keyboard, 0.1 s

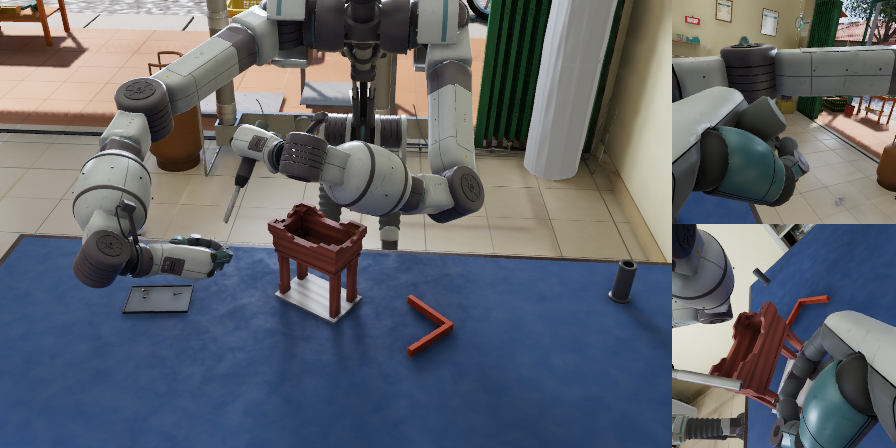R -253 828 1174, 26 34 90, 90 25 -35, 0, tips 25 50 133, 28 66 134, 9 54 87. L -174 721 1378, -6 67 74, 93 31 -20, 0, tips 48 -80 125, 30 -52 80, 7 -50 80. Base. Camera 1803, 0 55 83, 100 0 0

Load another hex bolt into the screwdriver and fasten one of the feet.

R> r1 L> a3 f5 s3 k1 l1
